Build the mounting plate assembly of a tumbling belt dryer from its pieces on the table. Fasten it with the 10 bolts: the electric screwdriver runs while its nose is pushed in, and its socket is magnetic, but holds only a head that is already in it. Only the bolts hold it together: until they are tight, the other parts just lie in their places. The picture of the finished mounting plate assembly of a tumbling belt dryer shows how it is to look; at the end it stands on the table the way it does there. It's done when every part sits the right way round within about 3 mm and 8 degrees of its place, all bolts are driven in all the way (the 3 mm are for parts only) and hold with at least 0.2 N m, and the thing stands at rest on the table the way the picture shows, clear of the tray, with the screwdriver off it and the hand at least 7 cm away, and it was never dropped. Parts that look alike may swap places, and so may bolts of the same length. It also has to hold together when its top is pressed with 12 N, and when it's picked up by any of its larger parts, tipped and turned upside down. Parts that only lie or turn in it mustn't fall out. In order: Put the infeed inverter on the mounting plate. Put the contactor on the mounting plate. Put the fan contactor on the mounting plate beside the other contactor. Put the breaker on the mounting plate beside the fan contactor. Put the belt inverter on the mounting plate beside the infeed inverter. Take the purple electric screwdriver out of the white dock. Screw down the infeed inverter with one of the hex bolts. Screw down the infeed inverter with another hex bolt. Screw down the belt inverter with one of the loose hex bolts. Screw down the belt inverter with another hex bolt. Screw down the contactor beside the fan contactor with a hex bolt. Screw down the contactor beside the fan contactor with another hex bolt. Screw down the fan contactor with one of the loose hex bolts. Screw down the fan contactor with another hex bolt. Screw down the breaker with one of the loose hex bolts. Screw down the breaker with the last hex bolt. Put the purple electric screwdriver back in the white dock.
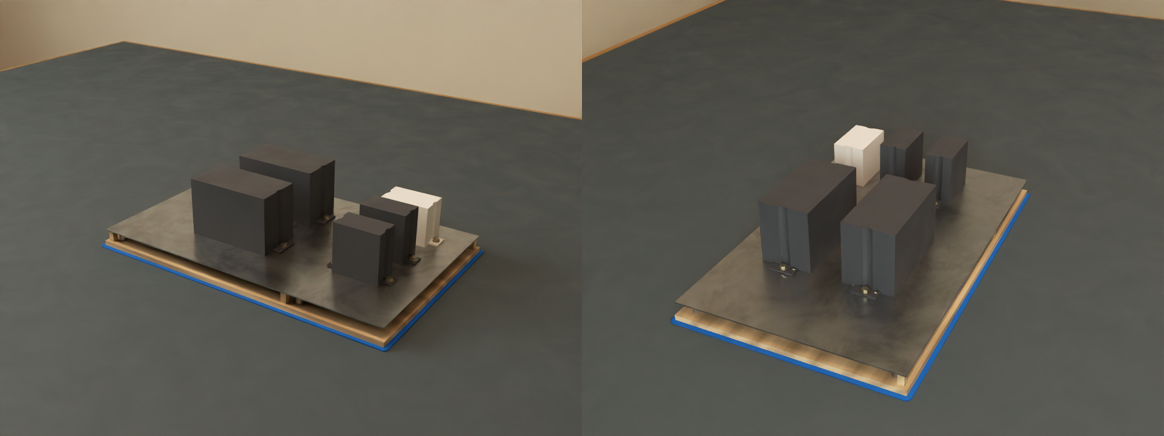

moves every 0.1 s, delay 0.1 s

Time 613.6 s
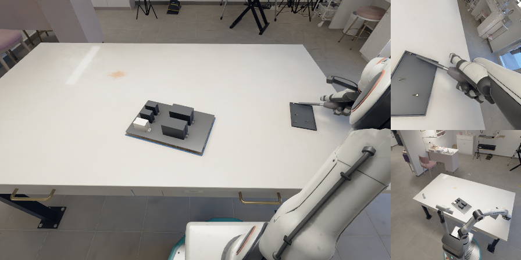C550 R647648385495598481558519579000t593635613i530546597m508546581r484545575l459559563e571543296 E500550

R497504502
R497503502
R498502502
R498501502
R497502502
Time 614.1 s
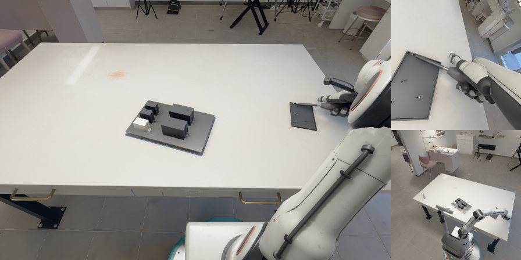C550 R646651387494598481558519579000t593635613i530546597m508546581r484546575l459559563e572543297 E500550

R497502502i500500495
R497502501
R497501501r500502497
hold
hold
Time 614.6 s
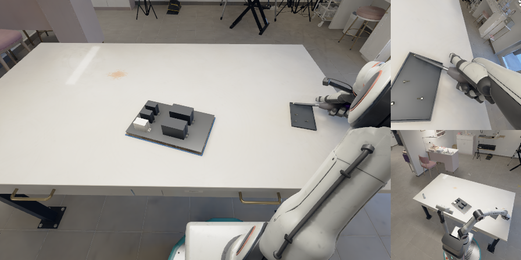C550 R645651388493598483557518580000t593635613i530545597m508546581r484546575l459559563e572543297 E500550

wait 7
R499500499
R498500499
R497500499
R497500500
R497500498
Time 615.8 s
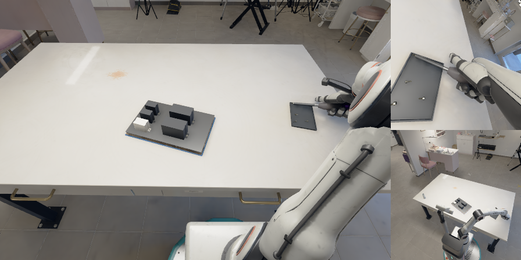C550 R644652388492598483557518580000t593635613i530545597m508546581r484546575l459559563e572543297 E500550

R498500494
R498500494
R498500497
R498501500
R498501500
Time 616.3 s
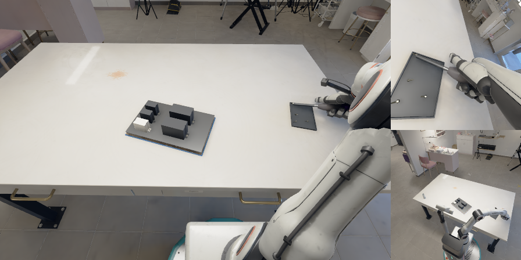C550 R643652387492598483558518579000t593635613i530545597m508546581r484546575l459559563e571542296 E500550

R498502500
hold
R498502501
R499501502
R498501503
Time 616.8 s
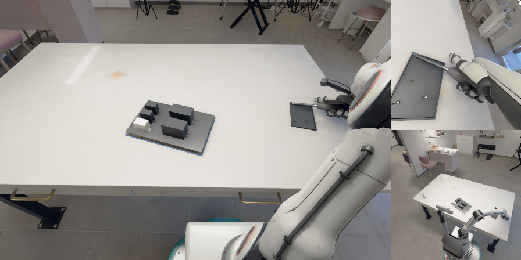C550 R643652388492598484558518580000t593635613i530545597m508546581r484546575l459559563e571543297 E500550

R497502502
R497502502
R498501502
hold
hold
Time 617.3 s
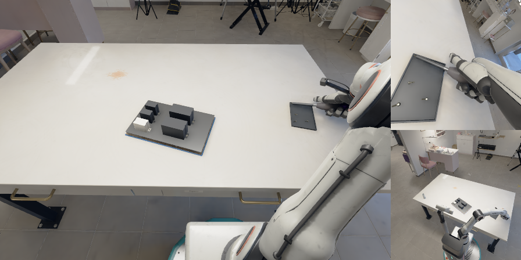C550 R642652389491598484557518580000t593635613i530545597m507546581r484546575l459559563e571543297 E500550

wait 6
R499499500
R499497499
R501493498
R502488497
R506487494
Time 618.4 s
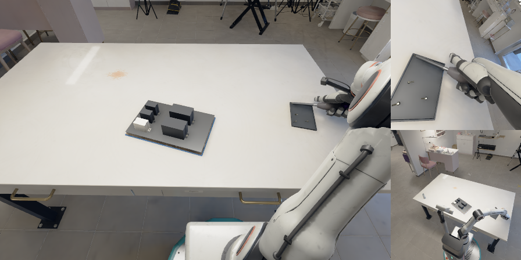C550 R643650388493598482558519580000t593635613i530546597m508546581r484546575l459559563e571543296 E500550

R509491491
R509496490
R507497493
R503497496
hold
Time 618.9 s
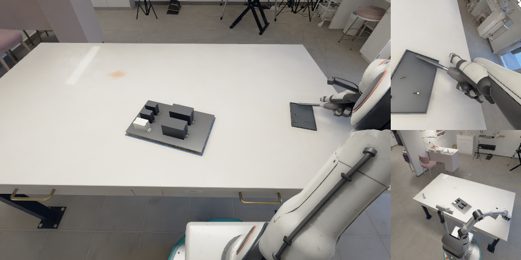C550 R647648384494598481558519579000t593635613i530545597m508546581r484546575l459559563e571542295 E500550

hold
hold
hold
hold
hold
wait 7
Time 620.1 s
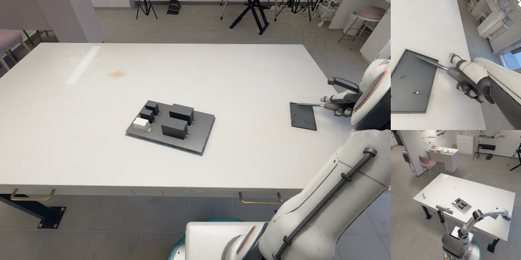C550 R647648384494598481558519579000t593635613i530545597m508546581r484546575l459559563e571542295 E500550

hold
hold
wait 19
R499495499
R498492499
R494488497501502502500
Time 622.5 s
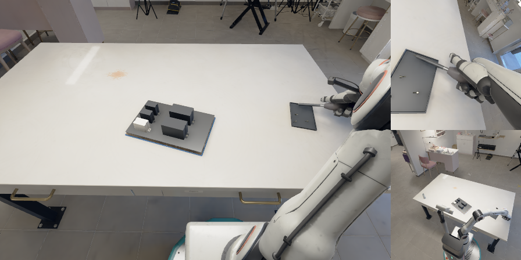C550 R647648384494598481558519579000t593635613i530546597m508546581r484546575l459559563e571542294 E500550

R486487494501504505500
R474490488502507509500
R464494485502509512500r500502497
R457495483502511514500
R453495483501512515500
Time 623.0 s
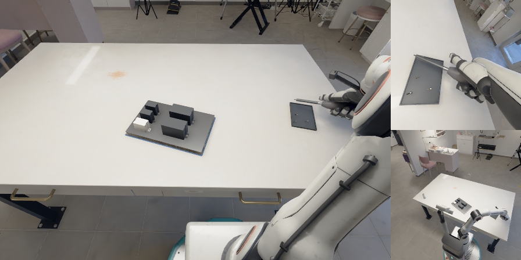C550 R636644380481597485563524574000t593635613i530546597m508546581r484546575l459559563e566538289 E500550

R451495484500512516500
R452494485499512515500
R452493486498511515500
R451492486497511515500
R450491486496511515500
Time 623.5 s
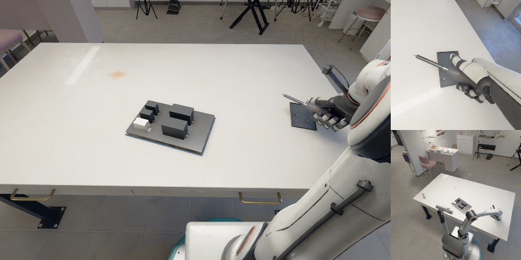C550 R609641372453588493570541559000t593635613i530546597m508546581r484546574l459559563e556533280 E500550

R451490486496511514500
R451489486495511514500
R453488488495510514500
R453486489494510514500
R452484490493510513500
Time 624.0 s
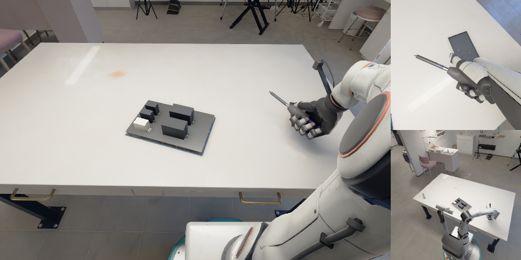C550 R579635365430572501567564537000t593635613i530546597m508546581r484546574l459559563e545530268 E500550

R452483491493509513500
R451483491492509513500
R452481492491509513500
R453480492491509513500
R453479493490509512500
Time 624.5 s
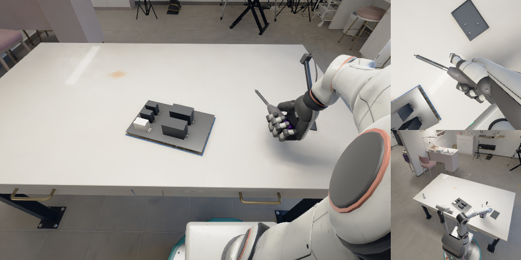C550 R554626361418556507557581517000t593635613i530546597m508546581r484546574l459559563e540530260 E500550

R451478494489509512500
R452477496488509512500
R454476496487508512500
R455475498486508512500
R455475499485508512500
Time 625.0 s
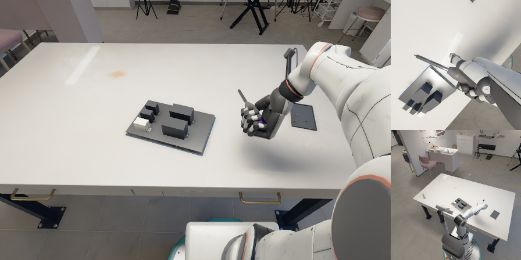C550 R528613358410540514539591490000t593635613i530546597m508546581r484546574l459559563e538531254 E500550

R455475501484508511500
R453474503483508511500
R453474505481508510500
R454474507479507510500
R453474511478507510500
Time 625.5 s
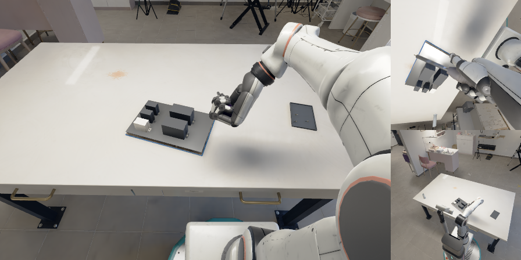C550 R501598360406527521515587453000t593635613i530546597m508546581r484546574l459559563e541530259 E500550

R453475514476506509500
R456479516475505508500
R457483518475505507500
R458488520475504505500
R457492523474503505500
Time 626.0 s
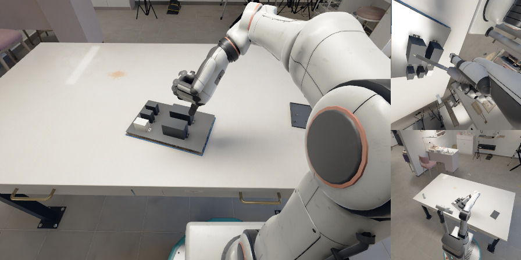C550 R479588367405524521498561421000t593635613i530545597m508546581r484546574l459559563e541531275 E500550

R458497524474501504500
R458502524474501503500
R461509522477500501500
R465516519480500501500
R476520513487500501500
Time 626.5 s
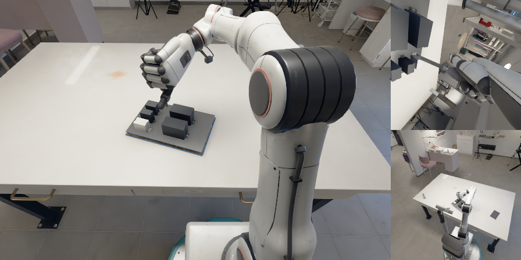C550 R456588379405529510495517402000t593635613i530545597m508546581r484546574l459559563e534541304 E500550

R484522508493500501500
R491520504497501501500
R494519502
R496516501
R498513500
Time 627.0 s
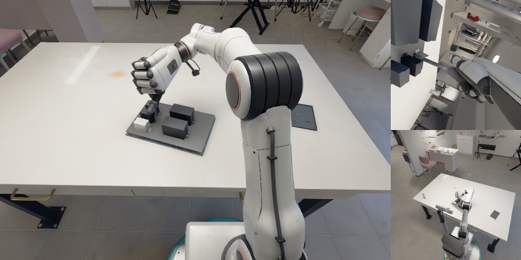C551 R447600383404529505496503400000t593635613i530545597m508546581r484546574l459559563e530549315 E500550

R499508500
R500503500
hold
hold
hold
